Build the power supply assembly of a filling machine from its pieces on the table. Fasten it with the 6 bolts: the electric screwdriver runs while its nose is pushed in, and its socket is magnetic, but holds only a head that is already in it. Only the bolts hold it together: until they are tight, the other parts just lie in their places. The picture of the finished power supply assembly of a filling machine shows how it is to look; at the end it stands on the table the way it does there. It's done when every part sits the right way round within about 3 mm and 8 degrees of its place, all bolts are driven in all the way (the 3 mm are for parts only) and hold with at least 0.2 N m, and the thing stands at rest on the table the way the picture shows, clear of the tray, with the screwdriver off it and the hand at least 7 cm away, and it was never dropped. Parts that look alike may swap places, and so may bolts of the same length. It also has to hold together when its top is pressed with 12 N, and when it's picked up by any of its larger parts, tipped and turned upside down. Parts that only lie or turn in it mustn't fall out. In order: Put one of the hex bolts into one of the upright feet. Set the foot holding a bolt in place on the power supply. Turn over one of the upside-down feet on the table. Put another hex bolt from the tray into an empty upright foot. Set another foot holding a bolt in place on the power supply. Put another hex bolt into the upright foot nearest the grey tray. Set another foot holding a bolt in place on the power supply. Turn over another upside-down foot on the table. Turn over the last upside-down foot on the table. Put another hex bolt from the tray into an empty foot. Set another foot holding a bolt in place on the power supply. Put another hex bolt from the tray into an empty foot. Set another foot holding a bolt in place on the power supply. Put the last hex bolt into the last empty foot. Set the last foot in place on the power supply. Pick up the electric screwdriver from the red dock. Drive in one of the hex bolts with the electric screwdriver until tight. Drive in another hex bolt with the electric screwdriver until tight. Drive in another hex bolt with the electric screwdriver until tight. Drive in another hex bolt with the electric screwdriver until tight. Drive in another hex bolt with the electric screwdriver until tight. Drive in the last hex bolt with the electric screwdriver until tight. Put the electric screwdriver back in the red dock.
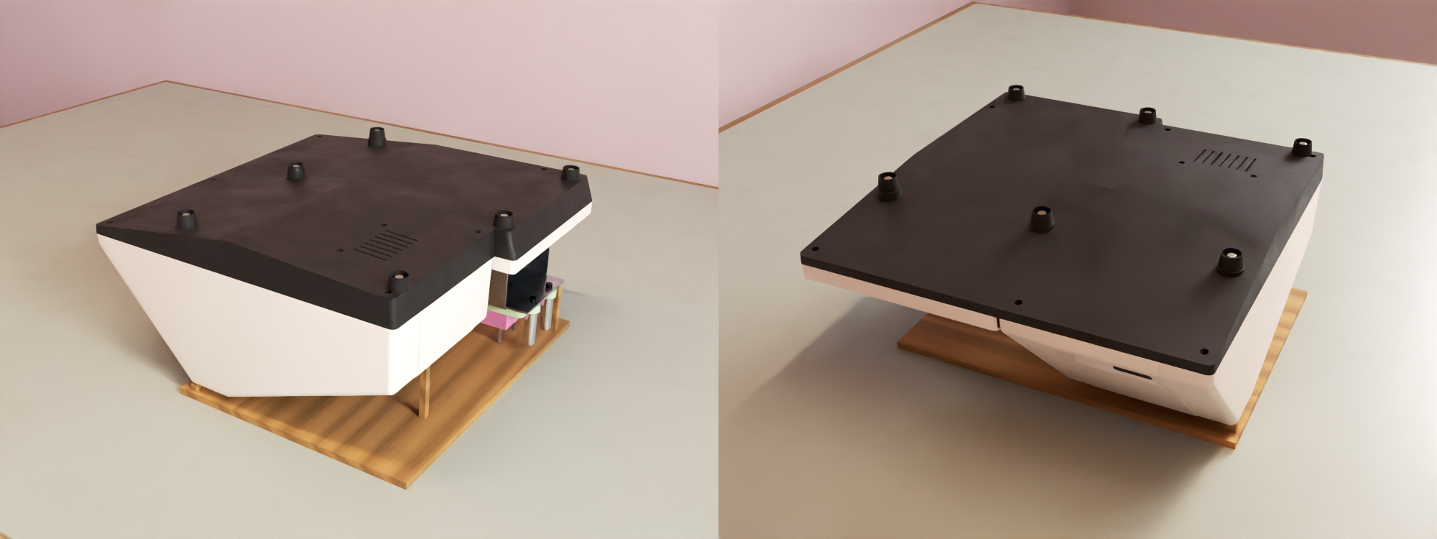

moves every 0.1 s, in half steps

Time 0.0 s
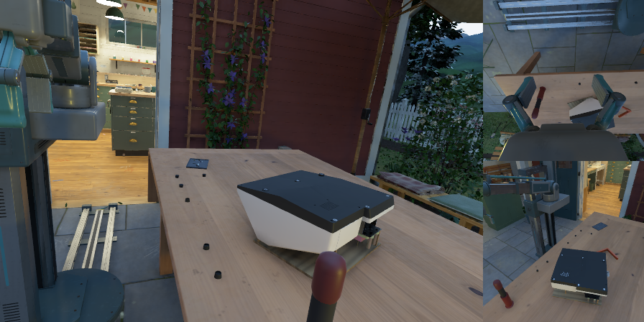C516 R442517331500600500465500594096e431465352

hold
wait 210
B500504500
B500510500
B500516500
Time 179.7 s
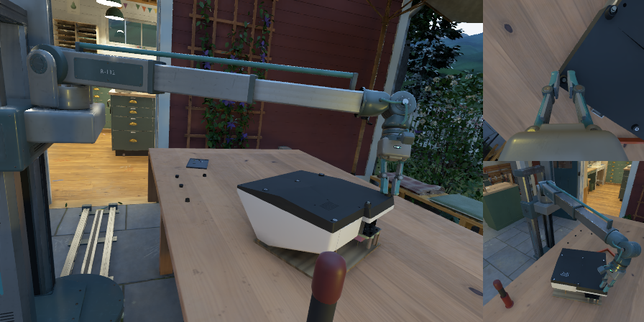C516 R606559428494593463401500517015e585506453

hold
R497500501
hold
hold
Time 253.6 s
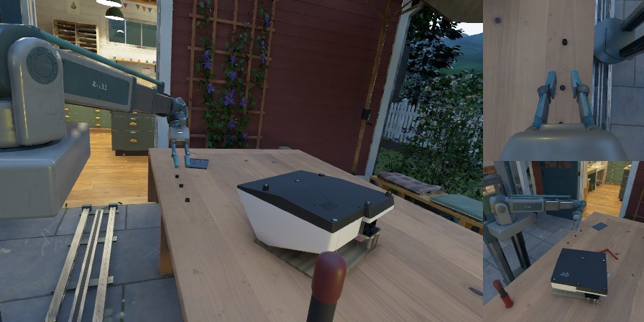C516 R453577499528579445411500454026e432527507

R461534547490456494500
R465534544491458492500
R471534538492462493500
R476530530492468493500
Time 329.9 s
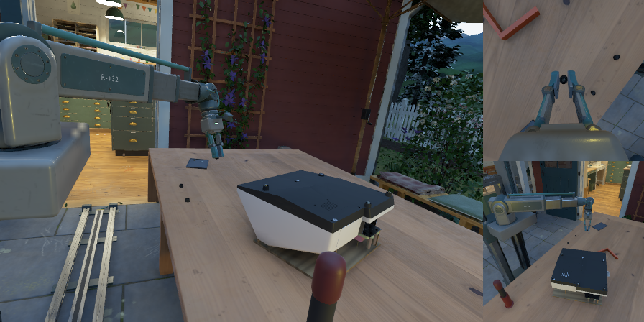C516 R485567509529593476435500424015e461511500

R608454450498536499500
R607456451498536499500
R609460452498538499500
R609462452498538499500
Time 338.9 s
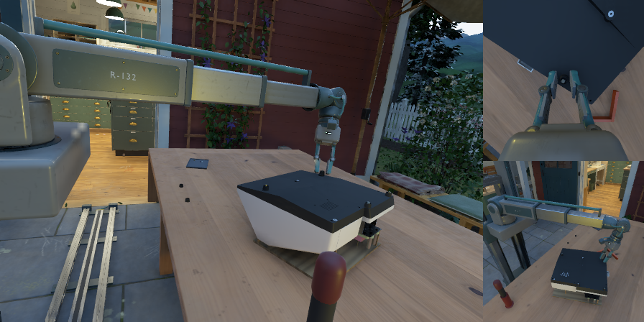C516 R572560465494593463401500517024e555506473

hold
R500494500
R501486503
R501474505
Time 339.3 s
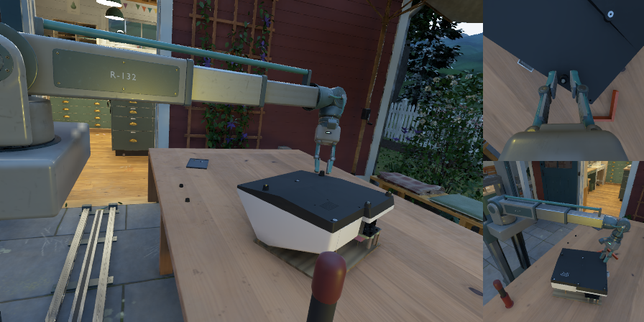C516 R572559465494593463401500517024e555506473

R503466511
R503462511
R504466514
R501472510
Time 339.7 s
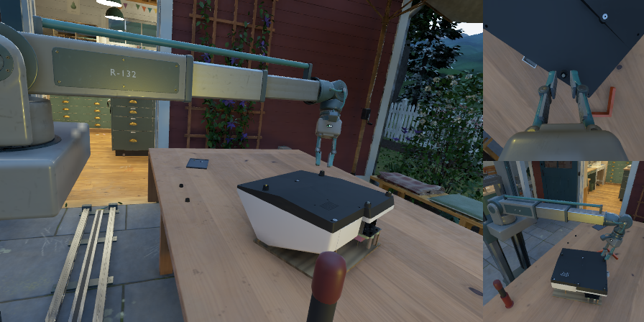C516 R572554467494593463401500517024e555501474

R500480507
hold
hold
hold
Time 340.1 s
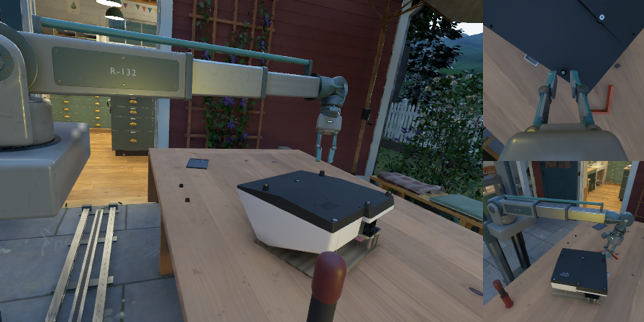C516 R572551468494593463401500517024e555499475

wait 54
R500500500500500500487
R499494502500502500500
R495486504500506500500
R485480514503510499500
R472476528503516499500
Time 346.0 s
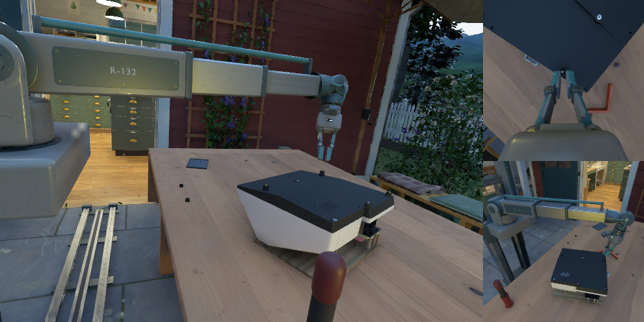C516 R571549468493593463402500519011e555497475

R455480545503522499500
R442488563503528499500
R429496579503532499500
R420502585502534501500
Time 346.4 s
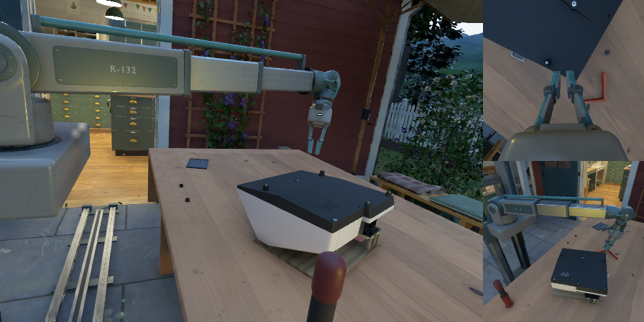C516 R565547476489593466405500530011e550495482

R414508589500536500500
R413514590500538500500
R412518592499538502500
R413522593499538502500
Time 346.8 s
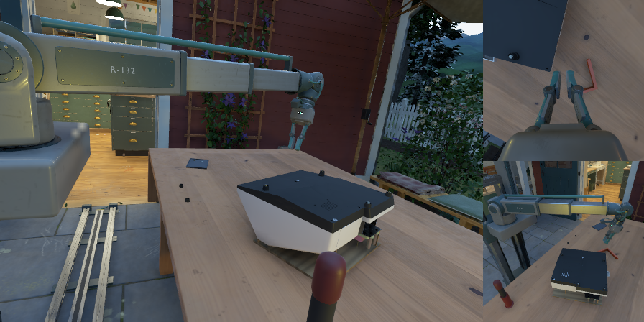C516 R550549491482593469414500550011e541496493

R412522595498538503500
R413524593498538503500
R412522592497538505500
R413524590497538505500
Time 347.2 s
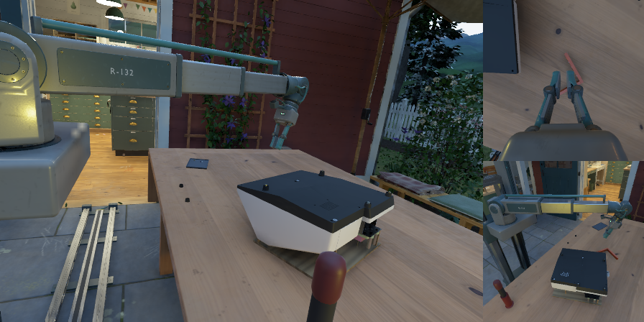C516 R536552506475593472426500567011e533500504

R414524589494538506500
R415526590494538506500
R416528588495538509500
R416530588495536509500
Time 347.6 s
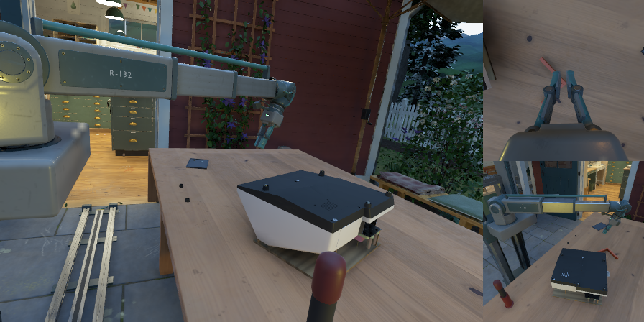C516 R523556520467591475441501581011e526504516

R416530588496536511500
R414532591496536511500
R415534594495536513500
R416536592495536513500
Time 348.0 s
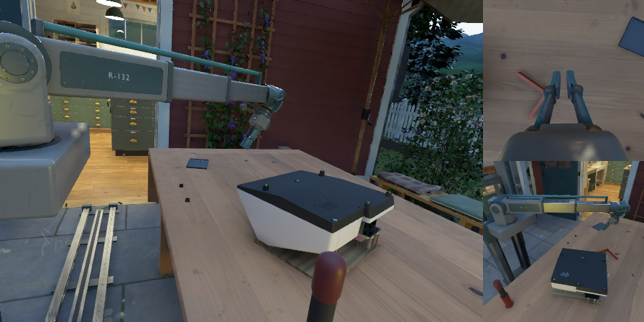C516 R509561535457588480458500591011e519510526

R419536592495536516500
R421534593495536516500
R420534590496536519500
R418534589496536519500
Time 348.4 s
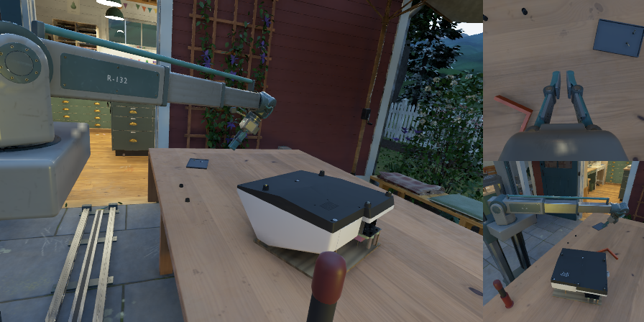C516 R496567549446583487476500597011e513517536

R419534587498534520500
R418532589498534520500
R418532589500534521500
R421534588501534522500
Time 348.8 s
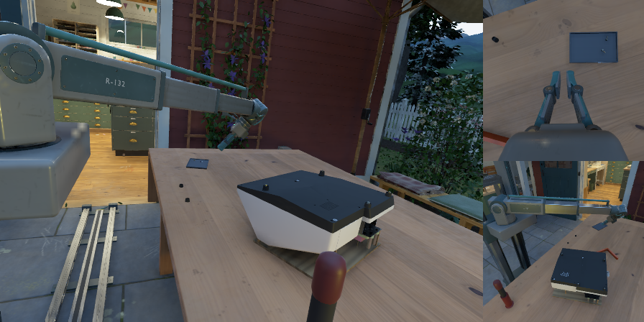C516 R484572563437577496495501600011e507525544

R422536586500534523500
R425542586502534524500
R429542581503532523500
R433542575504528521500
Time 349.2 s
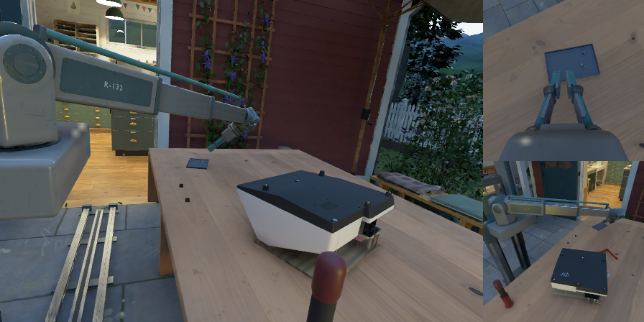C516 R472578577428569509513501599011e501535550

R442540563505524519500
R453536553503522518500
R464534542504518516500
R473534531505516512500
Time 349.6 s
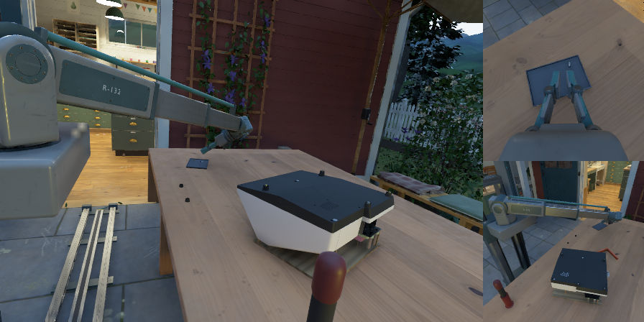C516 R463584586423561519525501597011e496544554

R483528520504512509500
R493520512
R496514507
hold
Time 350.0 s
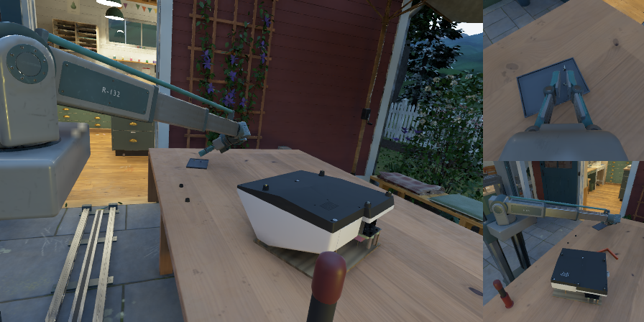C516 R461588589422557524530500595011e495550554

hold
R500500500
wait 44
R492506502
R483512506
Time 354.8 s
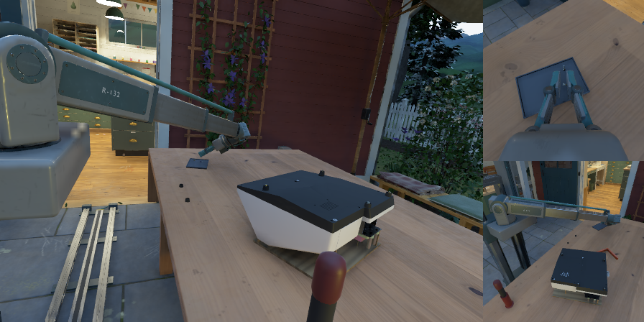C516 R461588589422557524530500595011e495550554

R471518511
R465522512
R465522512
R468520511
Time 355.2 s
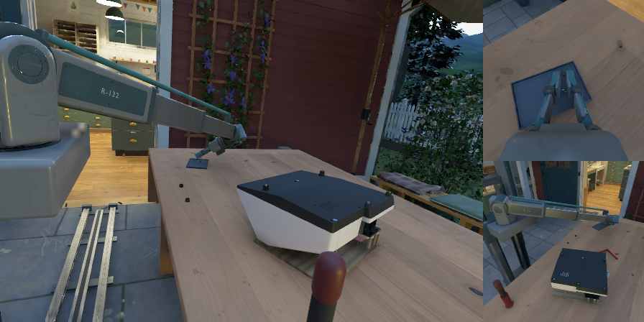C516 R456592591422557524530500595011e490553555

R474518508
R480516507
R486514504
R491510504
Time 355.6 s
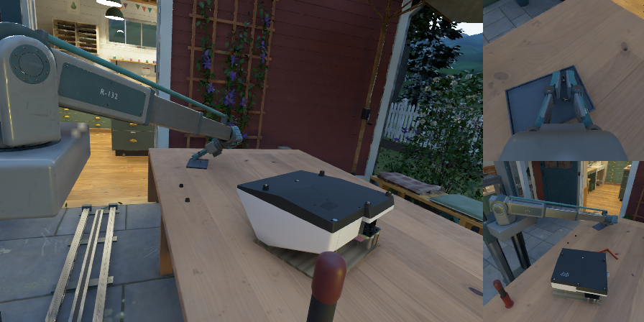C516 R453594592422557524530500595011e487555556

R496506502
hold
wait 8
R500502500
hold
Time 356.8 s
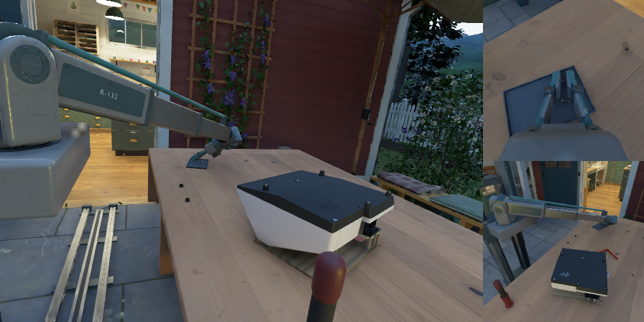C516 R452595592422557524530500595011e487556557

R500504500
hold
R500504500
hold
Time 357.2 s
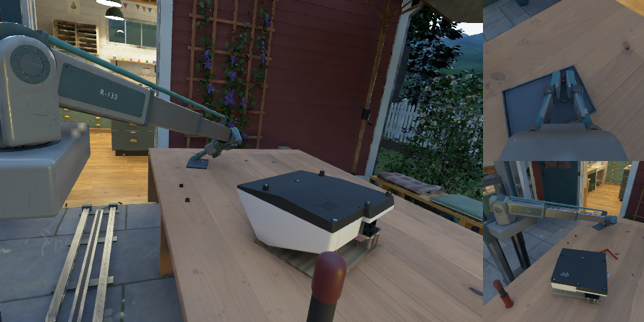C516 R452595592422557524530500595011e487556557

hold
R500502500
R500502500
R500504500500500500495
R500504500500500500495
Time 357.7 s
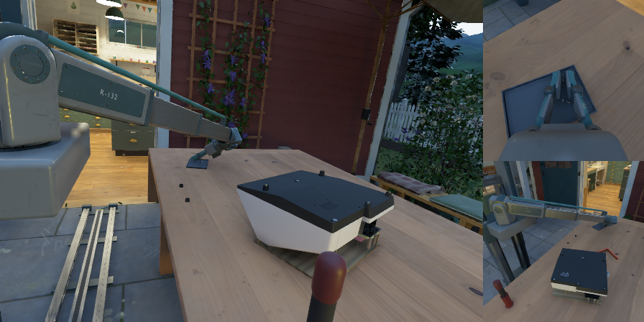C516 R452596592422557524530500595007e487557557

R500504500500500500495
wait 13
R500500500
R500490500
R499476497498498499500
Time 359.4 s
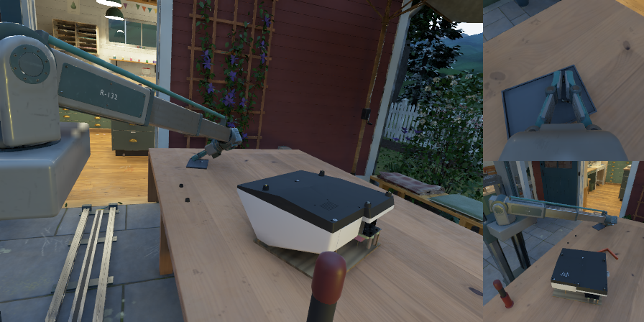C516 R452596592422557524530500595006e487557556

R500462493499494495500
R499454481496488486500
R500452461495480481500
R499454442495474474500
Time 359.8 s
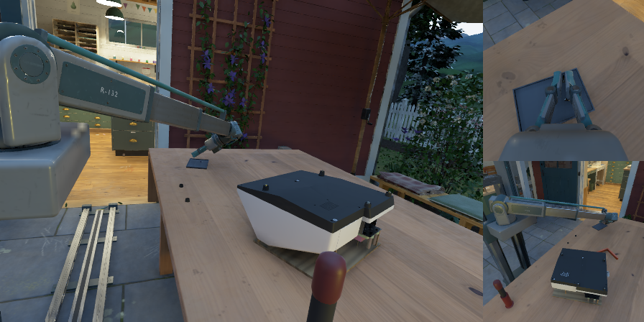C516 R452589590424562520525500597006e486549557

R498458427494470471500
R498464420496468467500
R499470414496468467500
R502476409497468466500
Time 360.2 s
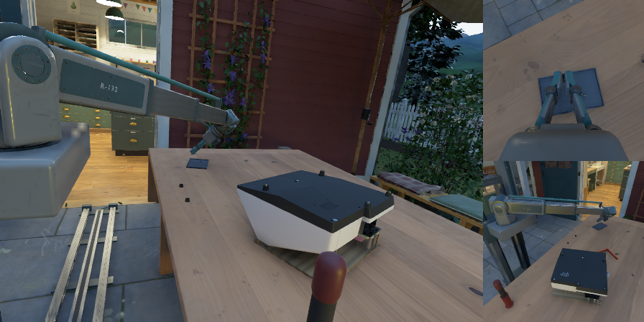C516 R452583578433574506508500600006e480537552

R503480407499468467500
R503482404501466466500
R501484403501466466500
R499486402503466467500
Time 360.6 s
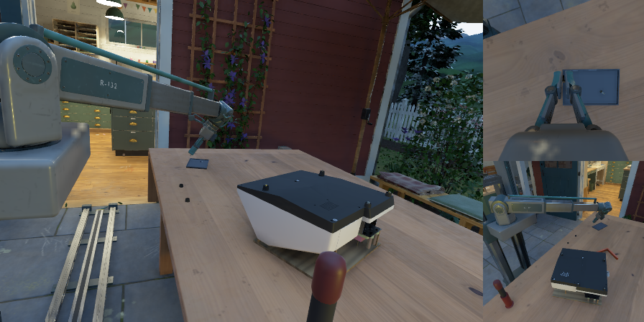C516 R452580563448585496491499600006e473528543

R498486404504466465500
R498490404506468466500
R499492407507468467500
R499494407509468468500
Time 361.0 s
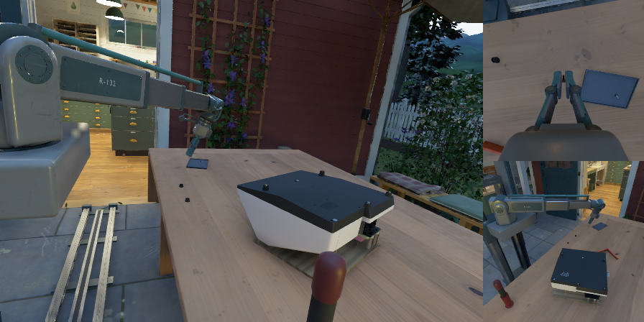C516 R452579547465593491473500596006e463522530

R499494407512466468500
R498496404512466468500
R496496403514466469500
R498498404515468470500
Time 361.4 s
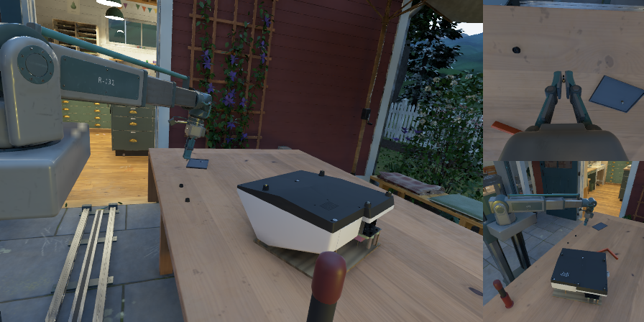C516 R452578533484598492456500590006e453519514

R499498402517468471500
R499502402519468472500
R497506406519466472500
R496512412520468474500
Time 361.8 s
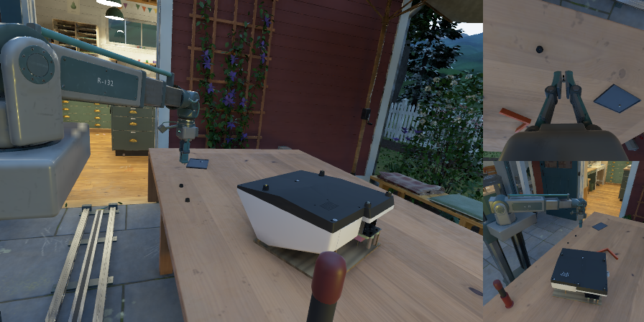C516 R451578517500600501441499580006e444518493

R498516420519470476500
R499518430517474480500
R500522444517478482500
R500526456515480486500
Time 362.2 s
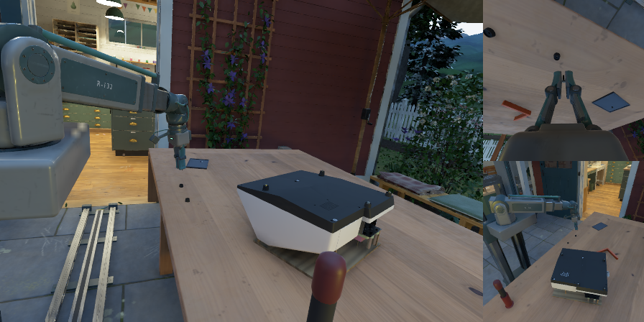C516 R451581506511599512429500570006e437521476

R499528469512484488500
R500524479510488492500
R502520489506492494500
hold
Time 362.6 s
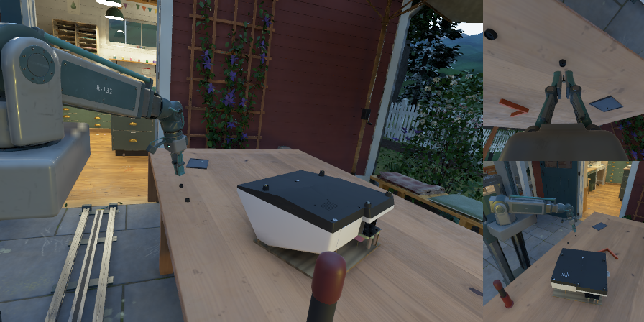C516 R451585502515597519424500565006e435524468

hold
R501504498
hold
hold
